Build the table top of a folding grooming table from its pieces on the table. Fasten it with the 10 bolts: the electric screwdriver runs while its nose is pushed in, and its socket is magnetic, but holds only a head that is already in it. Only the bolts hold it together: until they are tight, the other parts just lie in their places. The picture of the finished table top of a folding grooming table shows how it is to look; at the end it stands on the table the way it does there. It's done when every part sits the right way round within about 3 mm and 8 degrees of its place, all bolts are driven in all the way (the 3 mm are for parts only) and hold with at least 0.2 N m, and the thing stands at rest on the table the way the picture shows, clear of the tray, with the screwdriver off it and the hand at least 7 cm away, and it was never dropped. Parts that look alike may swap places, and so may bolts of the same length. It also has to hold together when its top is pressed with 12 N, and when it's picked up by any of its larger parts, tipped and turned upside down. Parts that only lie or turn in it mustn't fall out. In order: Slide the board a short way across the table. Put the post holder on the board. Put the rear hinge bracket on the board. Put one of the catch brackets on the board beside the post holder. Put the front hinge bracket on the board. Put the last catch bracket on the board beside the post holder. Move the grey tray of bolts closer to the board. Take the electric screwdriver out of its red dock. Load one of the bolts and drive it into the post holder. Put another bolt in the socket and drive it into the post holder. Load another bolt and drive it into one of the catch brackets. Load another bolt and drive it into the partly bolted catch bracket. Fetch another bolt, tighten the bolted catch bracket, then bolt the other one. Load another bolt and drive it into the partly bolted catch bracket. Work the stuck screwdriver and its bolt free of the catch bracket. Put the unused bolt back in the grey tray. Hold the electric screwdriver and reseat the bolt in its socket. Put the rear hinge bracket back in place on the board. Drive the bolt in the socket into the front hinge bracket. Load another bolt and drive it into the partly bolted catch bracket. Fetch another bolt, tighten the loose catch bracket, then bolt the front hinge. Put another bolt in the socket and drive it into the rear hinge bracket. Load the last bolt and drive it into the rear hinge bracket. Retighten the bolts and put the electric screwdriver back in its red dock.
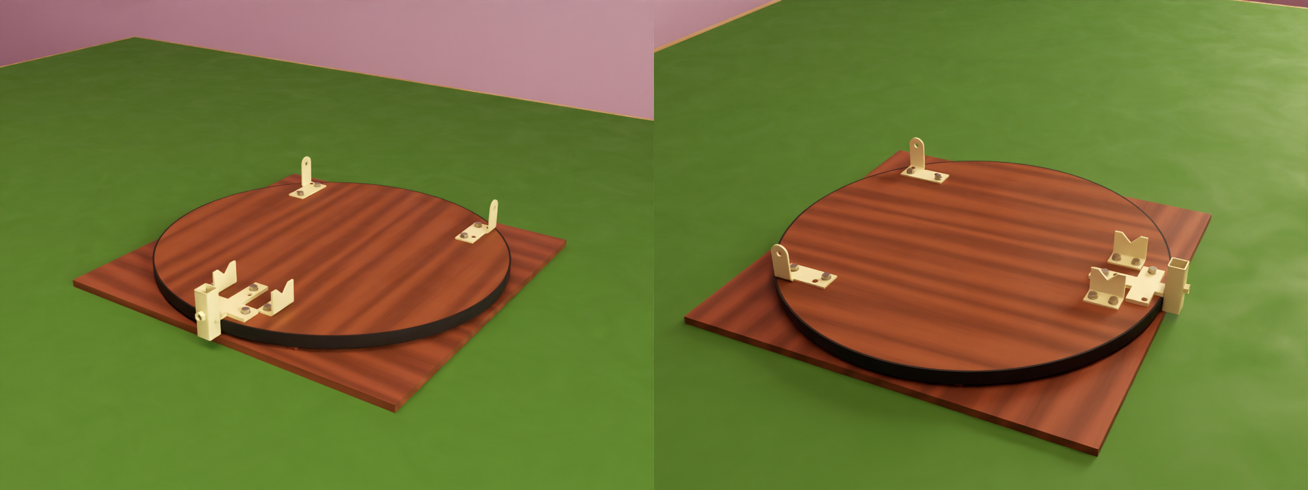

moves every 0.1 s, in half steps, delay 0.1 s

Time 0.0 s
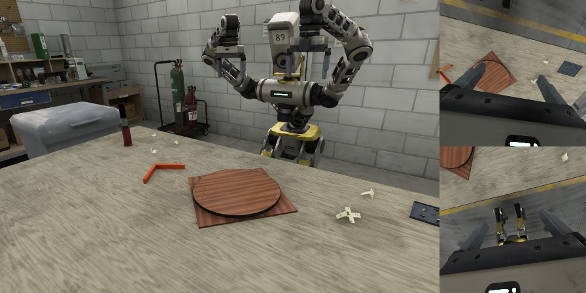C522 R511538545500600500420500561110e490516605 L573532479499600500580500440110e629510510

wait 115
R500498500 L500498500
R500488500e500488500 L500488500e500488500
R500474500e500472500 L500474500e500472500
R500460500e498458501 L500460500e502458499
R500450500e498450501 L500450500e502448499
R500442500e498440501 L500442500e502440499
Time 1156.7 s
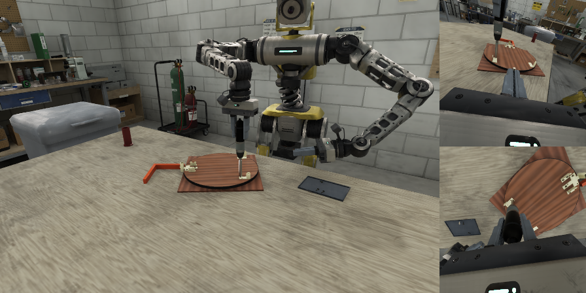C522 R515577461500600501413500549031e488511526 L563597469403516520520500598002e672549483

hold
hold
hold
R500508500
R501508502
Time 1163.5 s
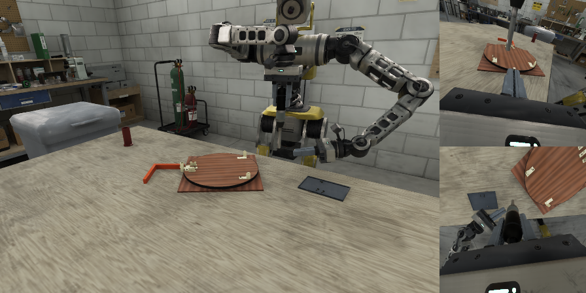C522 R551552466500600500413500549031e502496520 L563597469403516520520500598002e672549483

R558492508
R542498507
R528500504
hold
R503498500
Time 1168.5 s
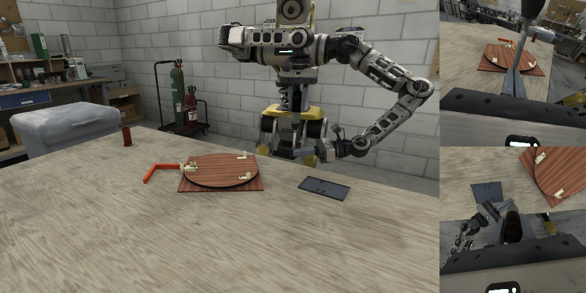C522 R563555468500600500413500549031e510497517 L563597469403516520520500598002e672549483

R501510502
R498512501 L498494501500500503500
R498512501
R498512501
R500510500
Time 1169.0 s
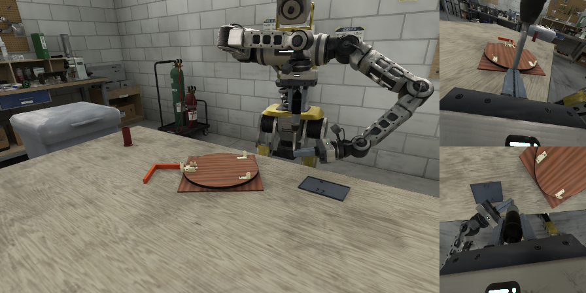C522 R563557468501600500413501549031e510498516 L563597469403516520520500598001e672549483

R499506498
R499504498
R498502501
R501500502
R501500502 L500496500
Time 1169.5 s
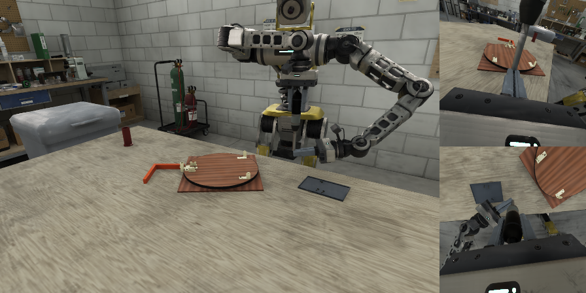C522 R563557468501600500413500549031e510498516 L563597469403516520520500598002e672549483

R502500499
hold
hold
R501504502
hold
hold
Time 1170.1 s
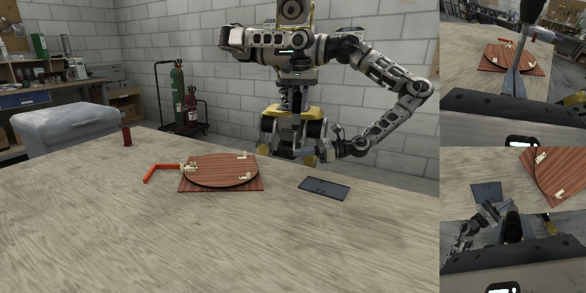C522 R563556468500600500413500549031e510498516 L563597469403516520520500598002e672549483

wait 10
L500498500501500502515
L500498500501500502505
L500498500500500500506
hold
L500502500500500500500
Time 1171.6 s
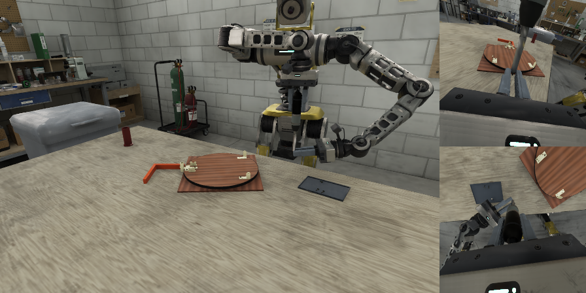C522 R564557468500600500413500549031e510498516 L563596469403515520520500598010e672549483

hold
R500494500 L502502499
R491488501 L510502497
R478484507501500502500 L524502495
R452488513502500506500 L534504492504498495500
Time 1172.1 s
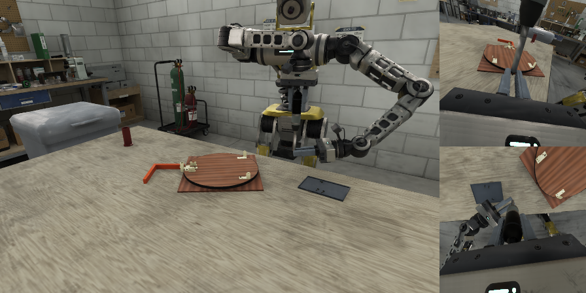C522 R563556468501600500413501549031e509498517 L564596468403515520520500598011e672549483

R431496518500500507500 L537504490509496489500
R414506521498500507500 L533506491519494479500
R404512525499500508500e431492538 L523510491526492468500
R401516527500500507500 L516514491533488461500
R401516527500500507500 L513518491538484457500
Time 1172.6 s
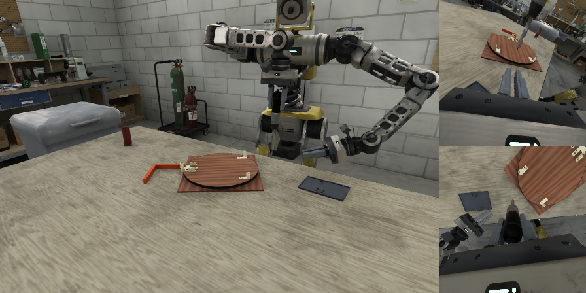C522 R544557473495600499413496549031e495496523 L572598466406527519515485598009e677541482

R401518527499500508500 L512520489540480456500
R401518527499500508500 L511518492537476456500e486450468
R402516525499500508500 L512518493536472454500
R403514524499500508500 L511516492534470455500
R405514522499500508500e459500549 L510518490533468456500
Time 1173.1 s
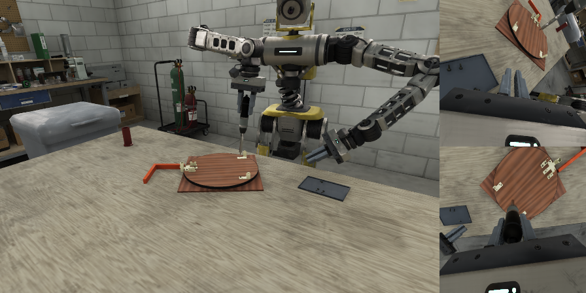C522 R518562481488599498414490549031e479497536 L575603464419557516483452586009e675529475

R404514521500502507500 L511516492529466459500
R410510519500502507500 L513514491525466460505
R421510518500500507500 L513512491521470465500
R430512516499500506500 L512512489516470468497
R436512514499500506500 L511512492515470469500
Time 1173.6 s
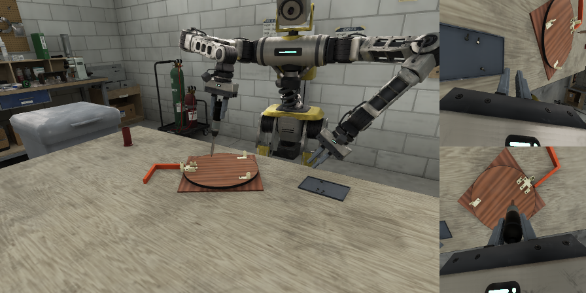C522 R493566486481598498415485550031e469499549 L578607462440579512443447563014e661511464

R440510516499500506500 L510510493515468469500
R443510514499500506500 L511512492514464468500
R454506511498500504500e488498524 L513512491511460465500e477500492
R467502509500500503500 L515512489510454463500e485516493
R484498505 L517514490507450462500e485524493
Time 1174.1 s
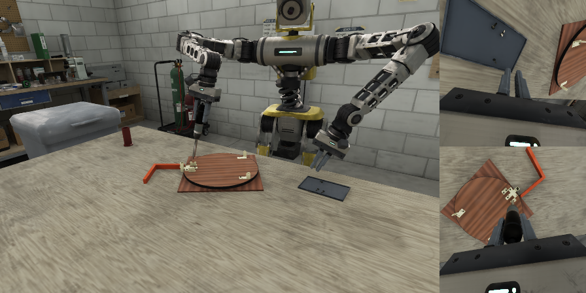C522 R478569490477597497415482550031e464500557 L581610460462592508414462535011e651507460

L517514490505450462500e482530493
R500498500 L513510491501452464500e480532493
L511508492500458470500e478532494
Re500496500 L508506494501468477500e485528496
L506504498501478484500
